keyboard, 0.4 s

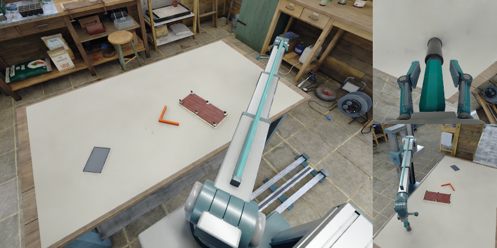R 537 770 990, 0 100 -1, 38 1 92, 56. Base. Camera 902, 0 79 61, 100 0 0

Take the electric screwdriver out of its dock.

> a1 s2
